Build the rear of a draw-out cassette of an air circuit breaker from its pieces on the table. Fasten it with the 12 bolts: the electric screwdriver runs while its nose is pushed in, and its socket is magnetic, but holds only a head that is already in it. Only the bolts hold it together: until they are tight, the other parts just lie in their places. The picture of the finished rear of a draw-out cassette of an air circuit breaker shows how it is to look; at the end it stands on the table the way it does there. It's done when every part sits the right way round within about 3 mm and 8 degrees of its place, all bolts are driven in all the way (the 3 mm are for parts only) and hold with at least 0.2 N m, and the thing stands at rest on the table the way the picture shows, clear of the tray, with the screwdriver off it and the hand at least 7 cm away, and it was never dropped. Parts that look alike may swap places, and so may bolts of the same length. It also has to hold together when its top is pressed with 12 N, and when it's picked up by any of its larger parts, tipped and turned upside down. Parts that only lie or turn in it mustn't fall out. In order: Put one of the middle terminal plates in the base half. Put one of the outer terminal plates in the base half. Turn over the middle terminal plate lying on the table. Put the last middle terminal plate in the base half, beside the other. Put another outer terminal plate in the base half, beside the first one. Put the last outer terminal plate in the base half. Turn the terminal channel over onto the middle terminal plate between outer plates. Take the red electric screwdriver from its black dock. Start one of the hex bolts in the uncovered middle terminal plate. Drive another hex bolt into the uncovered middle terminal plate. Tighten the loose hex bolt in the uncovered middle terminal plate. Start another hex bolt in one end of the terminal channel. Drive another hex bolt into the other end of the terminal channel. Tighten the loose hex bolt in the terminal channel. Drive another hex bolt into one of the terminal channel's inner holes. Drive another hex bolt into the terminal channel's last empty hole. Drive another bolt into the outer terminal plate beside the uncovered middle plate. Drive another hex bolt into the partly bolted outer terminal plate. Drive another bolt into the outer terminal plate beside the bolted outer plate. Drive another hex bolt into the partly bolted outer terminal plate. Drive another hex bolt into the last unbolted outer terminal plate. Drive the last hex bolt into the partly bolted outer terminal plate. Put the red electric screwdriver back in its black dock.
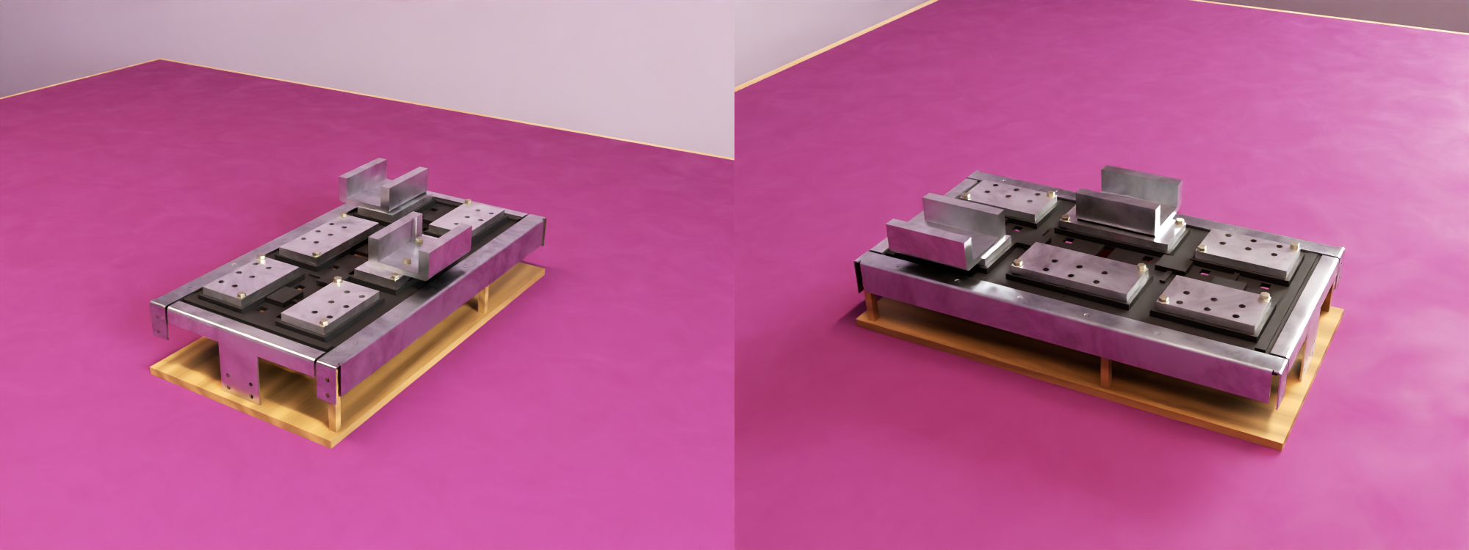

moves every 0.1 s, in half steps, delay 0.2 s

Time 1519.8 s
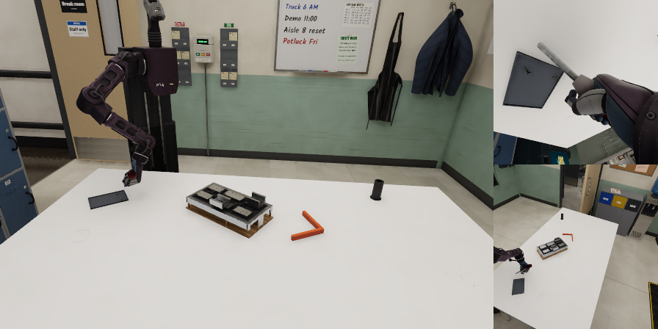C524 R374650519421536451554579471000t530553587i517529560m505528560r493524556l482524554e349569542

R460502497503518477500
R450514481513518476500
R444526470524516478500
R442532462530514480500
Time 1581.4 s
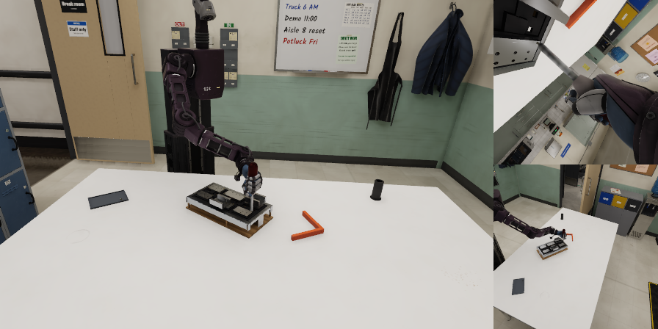C524 R502630469459512410590517461000t530553587i516529560m505527560r492524557l482524554e440588531

hold
hold
Rm500511490l500511484
hold
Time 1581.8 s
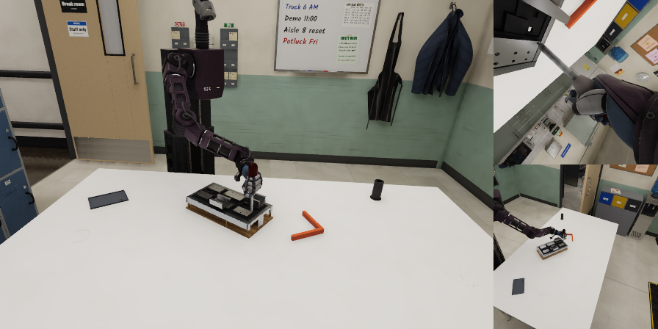C524 R502630469459512410590517461000t530553587i516529560m505527560r493524557l482524554e440588531

hold
Re492538529
hold
Rl499510484
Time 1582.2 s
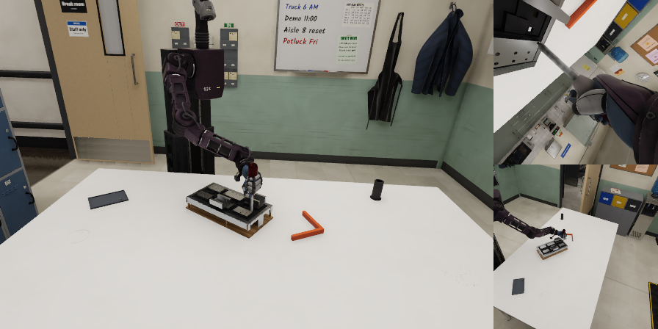C524 R502630469459512410590517461000t530553587i516529560m505527560r493524557l482524554e440588531

R501504504
hold
R501506504i502509485
R499506504
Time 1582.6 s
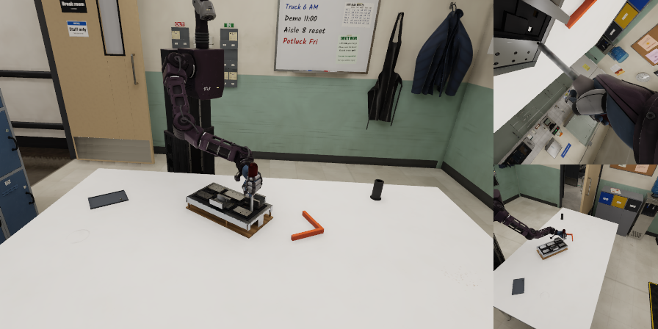C524 R502630469459512410590517461000t530553587i516529560m505527560r493524557l482524554e439592534

hold
hold
hold
hold
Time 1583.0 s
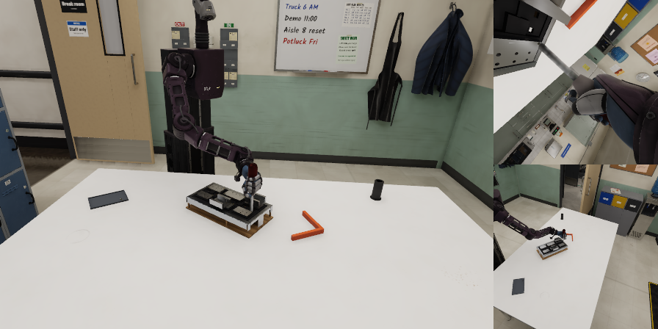C524 R502630469459512410590517461000t530553587i517529560m505527560r493524557l482524554e439593534

Ri501509484
hold
hold
Re499522521
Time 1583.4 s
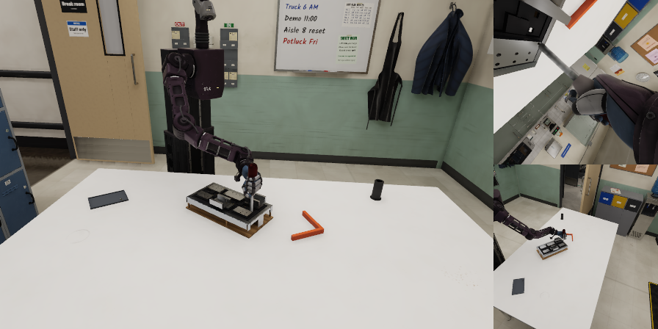C524 R502630469459512410590517461000t530553587i517529560m505527560r493524557l482524554e439593534

hold
Rl500511485
hold
hold
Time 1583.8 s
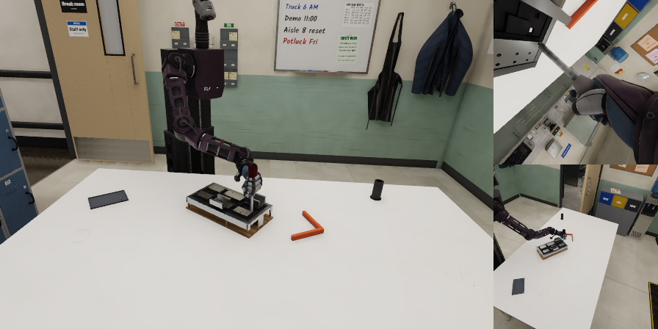C524 R502630469459513410590517461000t530553587i517529560m505527560r493524557l482524554e439595537

R499506504
hold
hold
R499506502
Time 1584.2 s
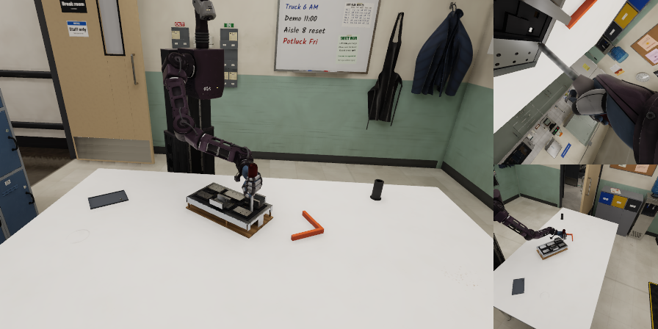C524 R502630469459512410590517461000t530553587i517529560m505527560r493524557l482524554e439595537

hold
Ri500509484l499510485
R499506504
hold
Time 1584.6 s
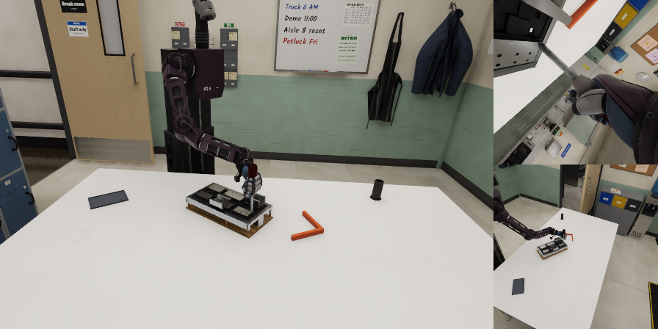C524 R502631469459512410590517461000t530553587i517529560m505527560r493524557l482524554e439595537

hold
hold
R499506504
hold
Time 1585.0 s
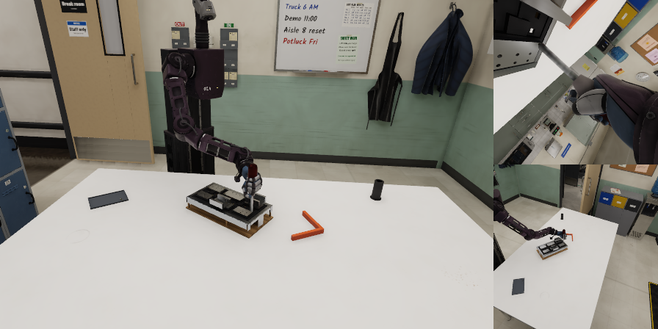C524 R502631469459512410590517461000t530553587i516529560m505527560r493524557l482524554e439595537

Ri501509484
hold
R499506504
hold
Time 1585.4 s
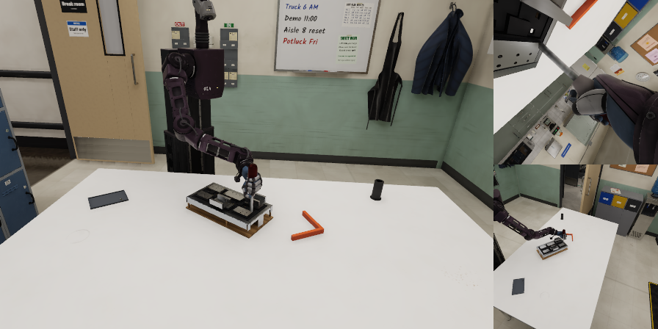C524 R501631469459512410590517461000t530553587i516529560m505527560r493524557l482524554e439595537

hold
hold
R499506504
hold
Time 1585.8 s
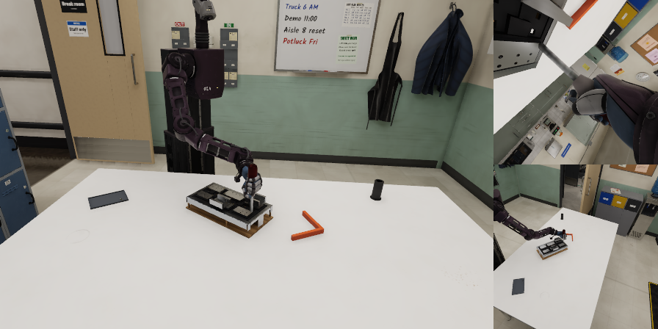C524 R501631469459512410590517461000t530553587i516529560m505527560r493524557l482524554e439595537

Rm499510490l499510484
hold
R499506502
hold
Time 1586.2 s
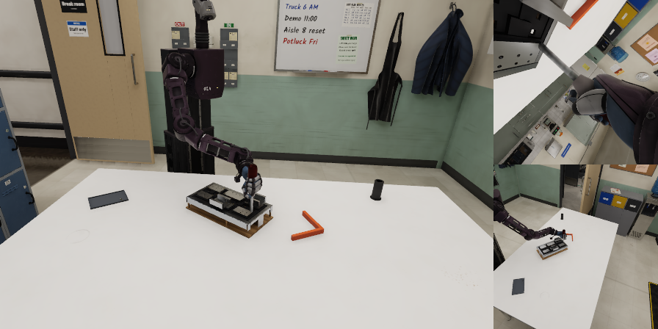C524 R501631469459512410590517461000t530553587i516529560m505527560r493524557l482524554e439595537

R499506504
hold
Rl500511484
hold
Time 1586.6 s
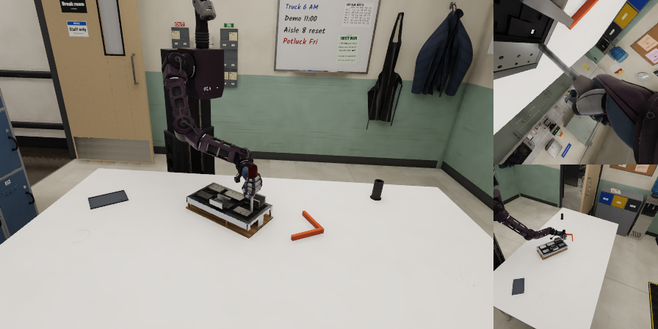C524 R501631469459513410591517461000t530553587i516529560m504527560r493524557l482524554e439595537

R499506502r499511488
hold
hold
Rm500510489
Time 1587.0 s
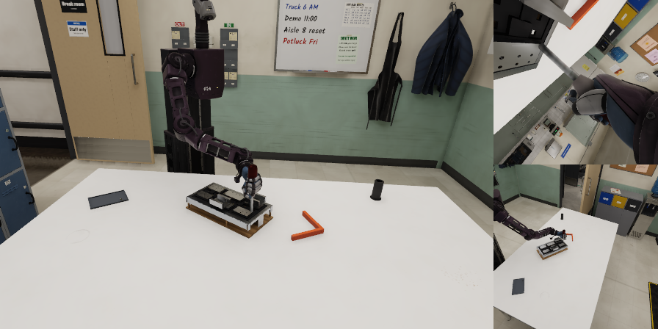C524 R502631469459512410591517461000t530553587i516529560m504527560r493524557l482524554e439595537

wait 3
Rm500511490e509554564
hold
R497504505
R499500504
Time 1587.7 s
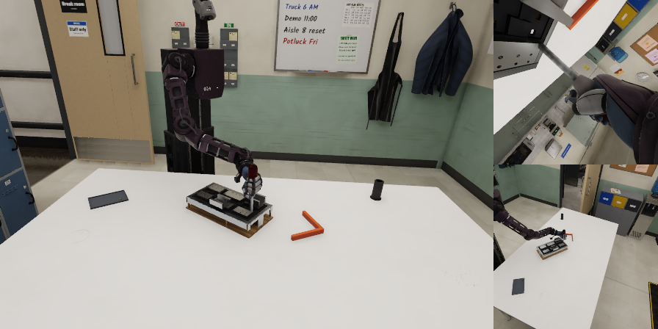C524 R502631469459513410591517461000t530553587i516529560m504527560r493524556l482524554e440598540

R499498502
R497496505
R499494504
R499490502
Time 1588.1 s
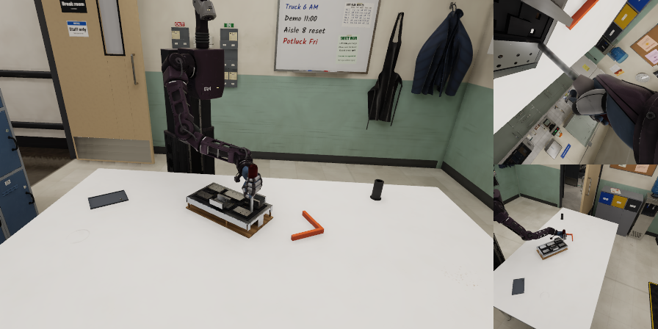C524 R502631469459512410591517461000t530553587i516529560m505527560r493524557l482524554e440602545

R499482504
R499474504l499510484
R499478504i502509484
R500486502
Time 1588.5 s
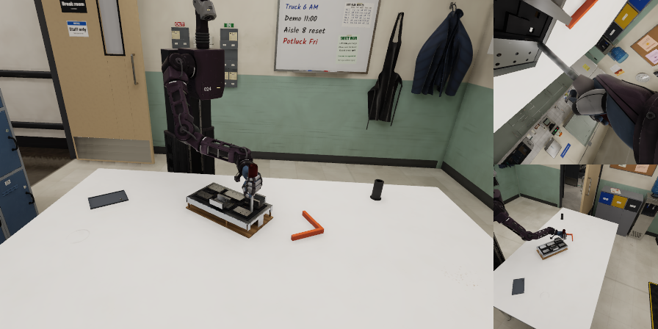C524 R502630469459512410590518461000t530553587i516529560m505527560r493524557l482524554e439602545

R502492501
hold
Ri501509484
hold
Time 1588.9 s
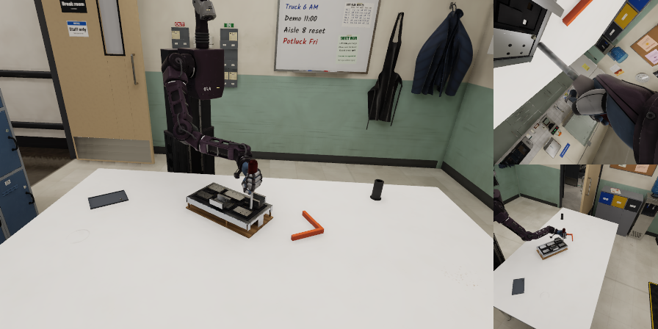C524 R501627469459512410590518461000t530553587i517529560m505527560r493524557l482524554e439602544

hold
hold
hold
hold
hold
hold
hold
Rr498512489
hold
hold
hold
hold
hold
hold
Rr499512489
Rl500511484
hold
hold
hold
hold
hold
hold
hold
hold
hold
Rl499510484
hold
hold
hold
hold
hold
hold
hold
Ri500509484
hold
hold
hold
hold
Ri501509484
hold
hold
hold
hold
Rr499511488
hold
hold
Rl500511484
hold
hold
hold
hold
hold
hold
Rr498512489
hold
hold
hold
Ri502509484l499510484
hold
hold
hold
hold
Rr499512489
hold
hold
hold
Ri501509485
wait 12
Rl500510483
Ri501509484
hold
hold
hold
hold
hold
Rm499511490r499511488
hold
R500490502
R500478502
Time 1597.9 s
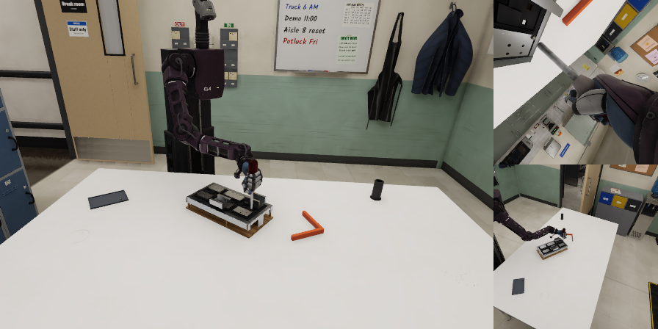C524 R501627469459512410590518461000t530553587i516529560m504527560r493524557l482524554e439602544

R500470502
R500470502l500511484
R500476502
hold
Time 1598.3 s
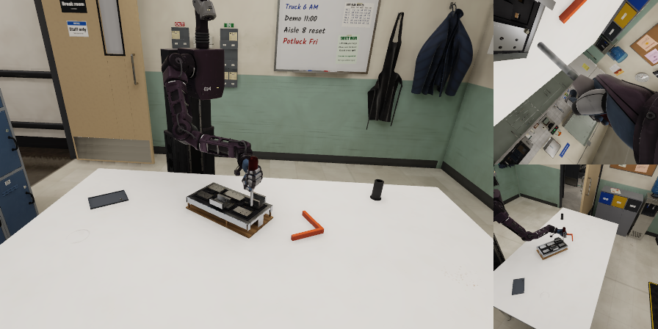C524 R502623469459512410590518461000t530553587i516529560m504527560r493524556l482524554e438602544

R501494504
Rr499512489
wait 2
B499500498
Rm500511489 B496500488
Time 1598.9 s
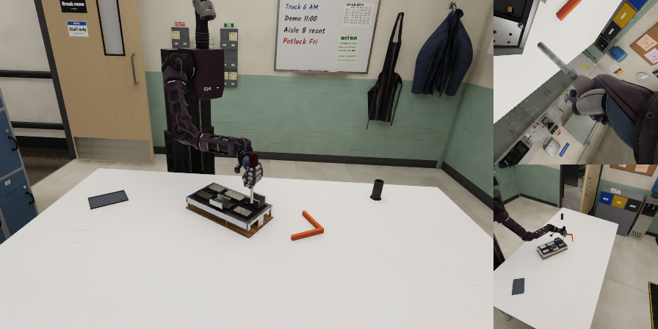C524 R502621469459512410590518461000t530553587i516529560m504527560r493524557l482524554e438601543

Rr498511489l499510484 B491500471
B486500454
B482501442
Rm500511490 B480501438
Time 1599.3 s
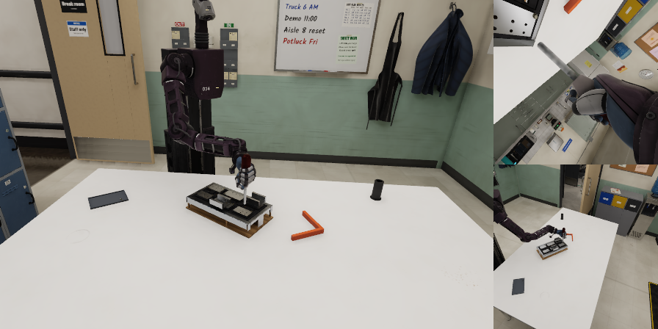C524 R492621467454512412588518456000t530553587i516529560m505527560r493524557l482524554e433601545

B481501440
B484500451
B490500467
hold
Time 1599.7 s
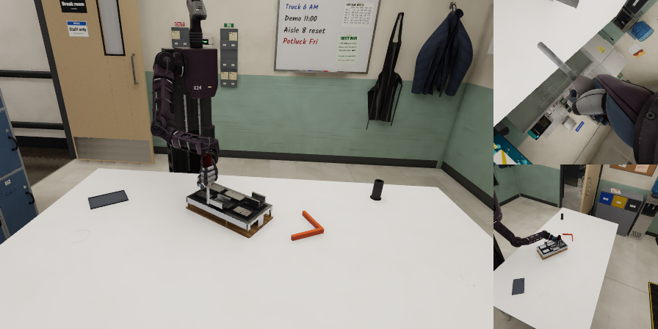C524 R457621468439512421579518441000t530553587i516529560m505527560r492524557l482524554e414601553

hold
hold
hold
Rr499512489
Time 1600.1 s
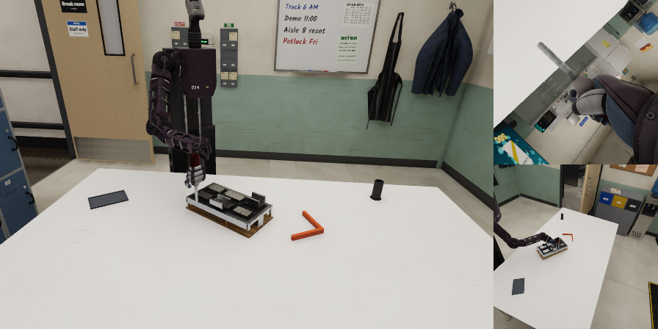C524 R450621469436512424577518439000t530553587i516529560m505527560r492524557l482524554e408601557

hold
hold
hold
hold
hold
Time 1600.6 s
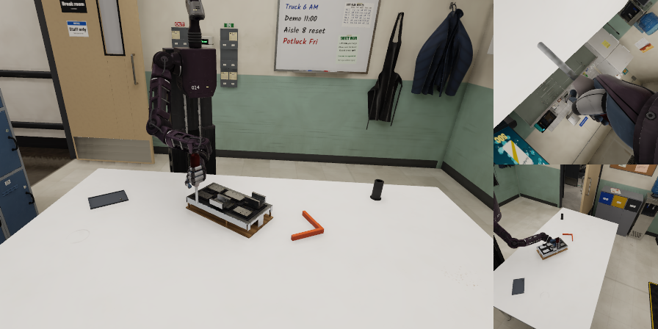C524 R450621468436512424577518438000t530553587i516529560m505527560r493524557l482524554e408601557

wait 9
Rl500511484
Ri500510485
hold
hold
hold
hold
hold
Ri501509485
hold
hold
hold
hold
hold
hold
Rm499511490
Rl499510485
hold
hold
Ri502509485
hold
Rm500511490
Rl499510484
hold
hold
hold
Ri501509484
hold
Rl500510484
hold
hold
R499498504502500500500
R496498507505500497500
R490502509509498494500
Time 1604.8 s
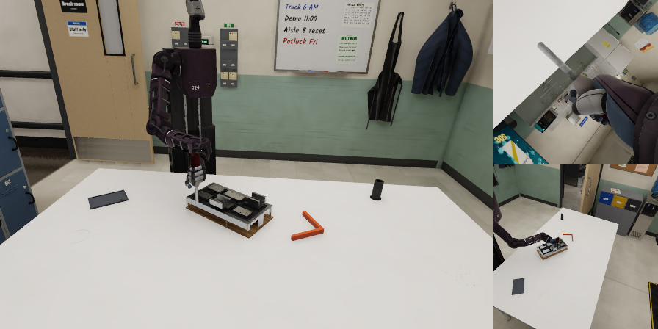C524 R450621468436512424577518438000t530553586i516529560m504527560r493524557l482524554e408601557

R482506512514498490500
R475512516520498487500
R466516522527498485500
R461516526531498482500
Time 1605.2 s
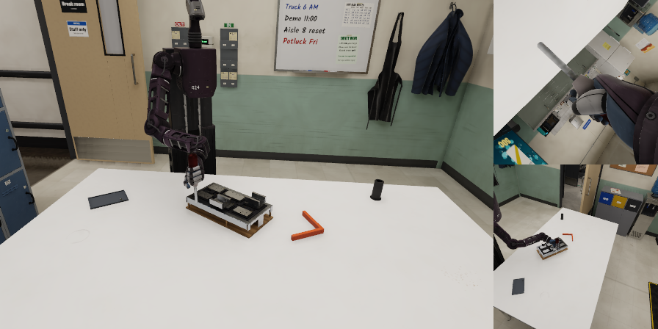C524 R448622470437518424578519440000t530553586i516529560m504527560r493524557l482524554e405602558

R457518529535502483500l499510483
R452518532536506485500
R449522537536510487500
R448524541534516488500
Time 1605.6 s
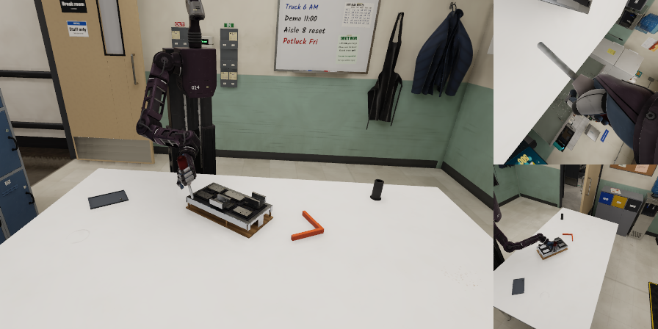C524 R440627474441540429581522445000t530553586i516529560m504527560r493524557l482524554e395602559

R449524543533522490500
R447524545529526493500
R445524546527530494500m500510489r498511488
R450522543523530494500e464484496
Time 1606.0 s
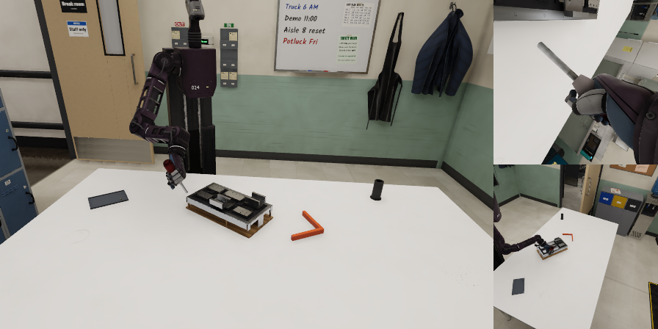C524 R430633482439559447577529444000t530553586i516529560m504527560r493524557l482524554e388602561

R461516536517528494500e436436454
R464516531514526497500l500511484e426404431
R454518533514530497500m500511490e441406440
R448522539516534496500e454422462
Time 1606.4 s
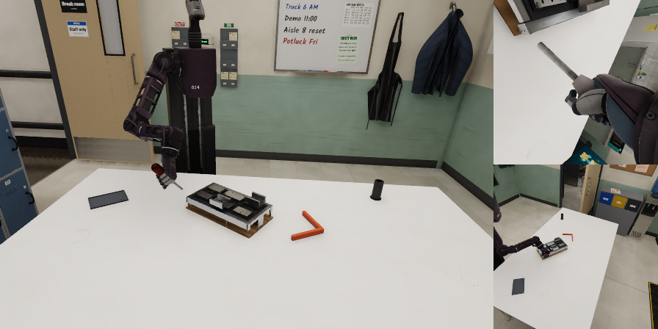C524 R420637491434569469568535435000t530553586i516529560m505527560r492524556l482524554e380598559

R443522544513538495500r499512489e463436474
R443520544511540495500e467448483
R444518542511542493500e473460492
R448518541511542493500e475472500
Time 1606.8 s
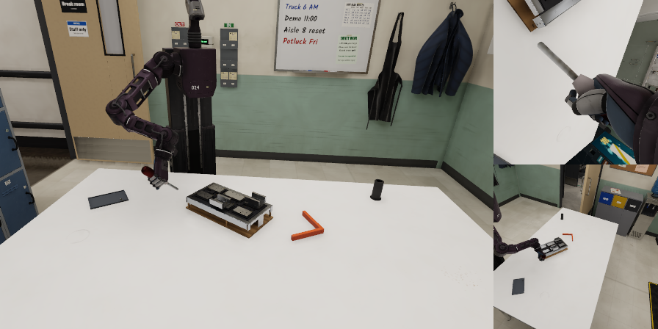C524 R410642498431572490553541426000t530553586i516529560m505527560r492524556l482524554e370582550

R448518541509540494500e474478504
R448518541507540494500e470476505
R448516539506540492500e470472505
R448516539506540490500
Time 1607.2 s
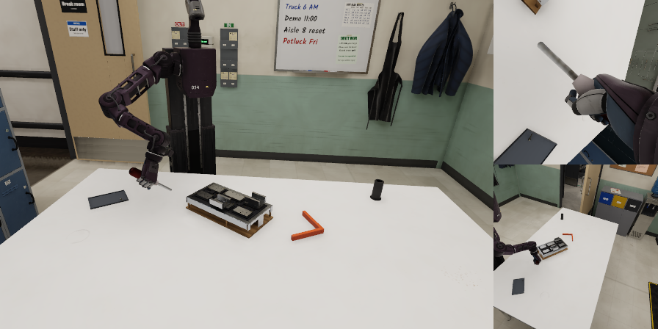C524 R398647507435574514532545416000t530553586i516529560m505527560r493524557l482524554e364576550

R448514539504540491500
R450514541504538493500
R448514539504538493500
R448516539503540493500l499510484
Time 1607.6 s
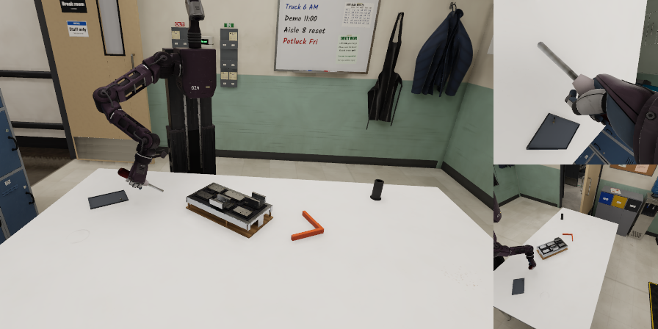C524 R388651516446577534511547412000t530553586i516529560m505527560r493524557l482524554e358572552

R448518539502540491500
R448516539502538489500
R450514539502538489500m499511490
R450514541500538490500
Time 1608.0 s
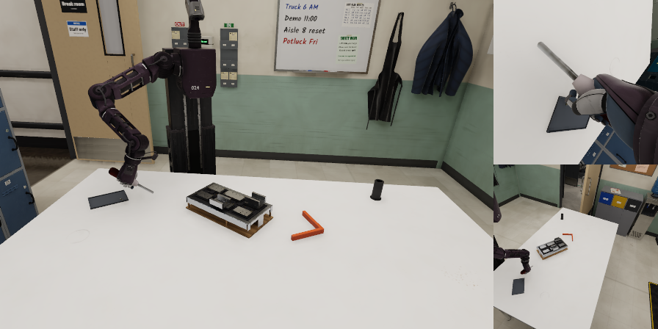C524 R377655524462578549489549414000t530553586i516529560m505527560r493524557l482524554e352569557

R450516541499538488500
R446514542499538488500
R444512540499538488500
R448514539500538490500
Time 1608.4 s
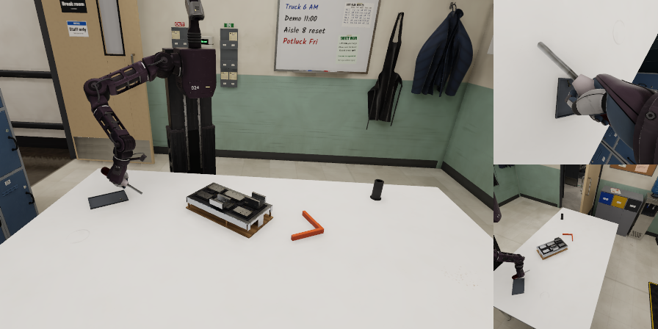C524 R367659532482580557470551419000t530553586i516529560m504527560r493524557l482524554e345565562

R452516538500536490500
R457514535500532490500
R462512532500528492500
R471512525499522494500
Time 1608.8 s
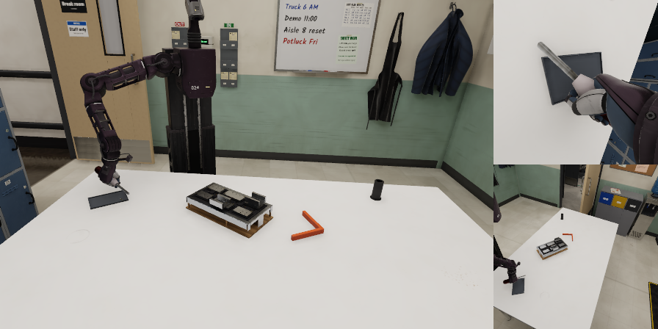C524 R356662540505580559454555430000t530553586i516529560m504527560r493524557l482524554e341560566

R481512517499514496500
R492516508500508498500
R499516502r499512489l500511484
R502510501499500502500m500511490
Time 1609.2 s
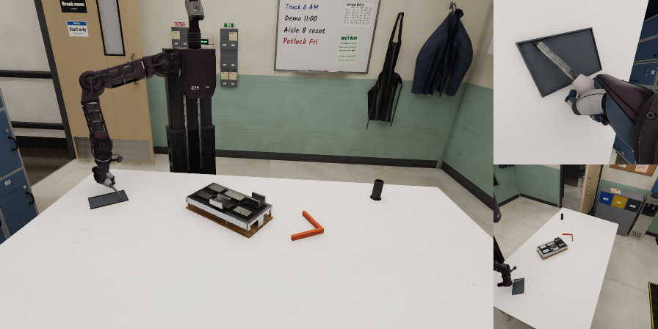C524 R350665546518580557447557438000t530553586i516529560m504527560r493524557l482524554e339559568

hold
hold
hold
hold
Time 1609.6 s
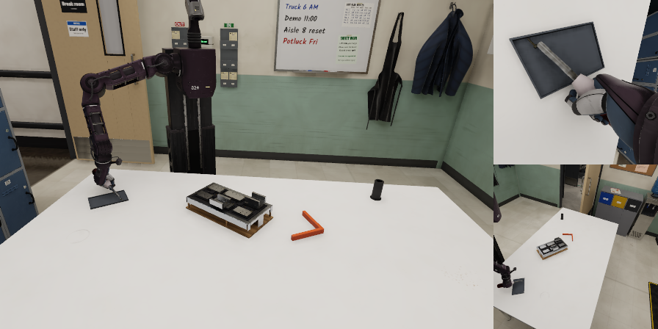C524 R350668546519580557446557438000t530553586i516529560m505527560r493524557l482524554e340561568

hold
Ri500509485
hold
hold
hold
Rr498512489
Ri501509485
hold
Rl499510484
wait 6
Rr499512489
hold
Rm500511491
hold
hold
hold
hold
R503504503
R504510507500502502500m500511490
R503508503
R499502494l500511484
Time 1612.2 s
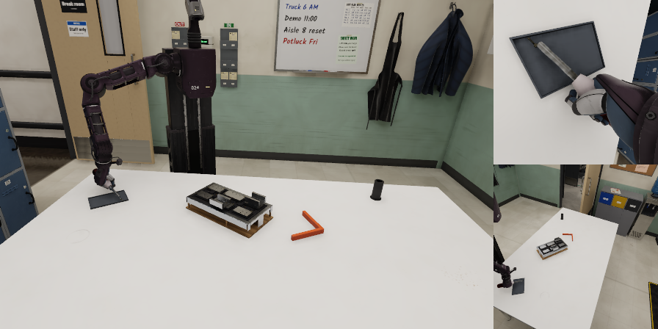C524 R350669546519580557446557438000t530553587i516529560m505527561r493524557l482524554e340561568

R495498489i502509484
R497498488m499511490
R504494491504500507500
R510490491507498513500
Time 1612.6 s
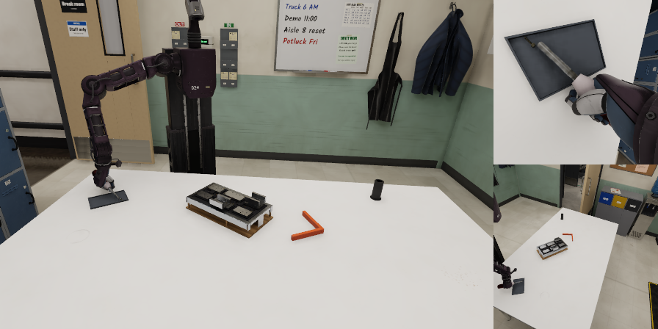C524 R349670545519580557445557439000t530553587i517529560m505527560r493524557l482524554e341563568

R509492496
R507496503500500502500
R506502509497500497500
R507502511497500497500i501509484
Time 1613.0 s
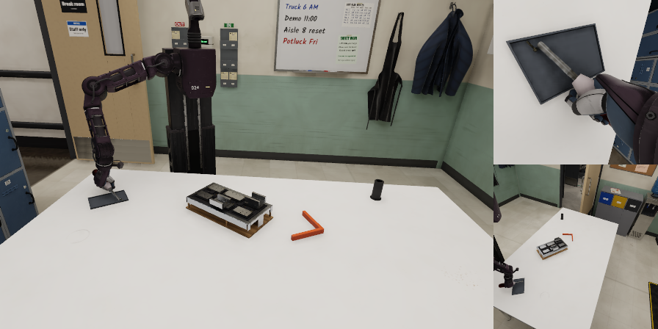C524 R350669544514579560442556440000t530553586i517529560m504527560r493524557l482524554e342564567

R506502509497500497500
R506500507497500497500m500511490
R501500506495500497500l499510484
R495500505
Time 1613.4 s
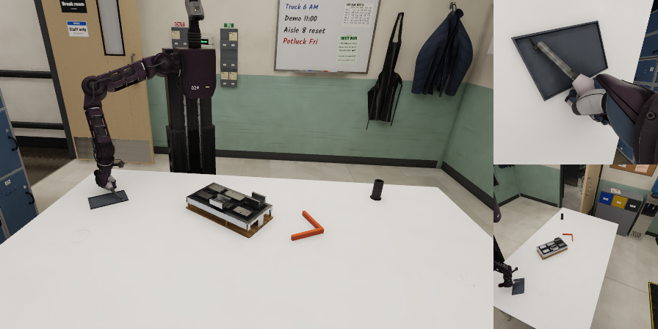C524 R351670546517579559444557439000t530553586i517529560m504527560r493524557l482524554e341564567

R493498506498500499500
R496496509500502498500
R510496516500512500500
R522498522500524500500
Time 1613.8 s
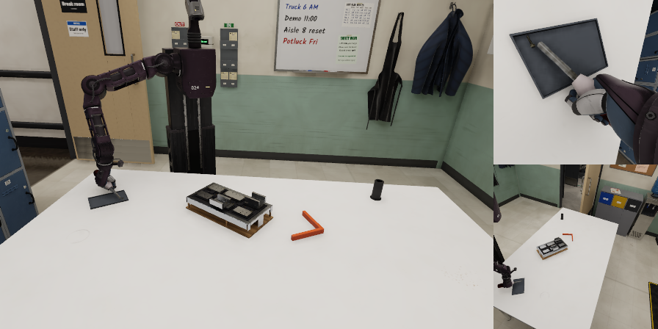C524 R350670547518580557445557438000t530553586i517529560m505527560r493524557l482524554e341563568

R528498522498530500500
R530498522498530500500
R531496519500530502500
R529496518500528500500
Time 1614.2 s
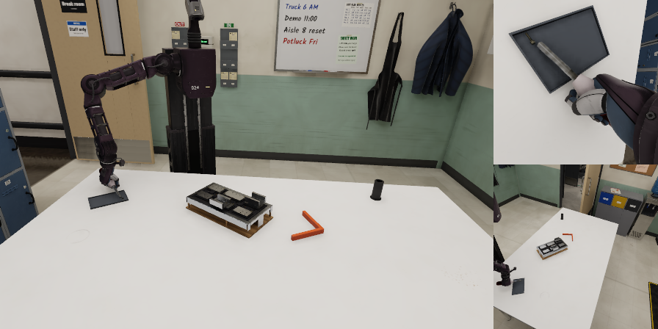C524 R354670551527580553436557448000t530553586i517529560m505527560r493524557l482524554e340562569

R519496512500518500500
hold
hold
R502498500
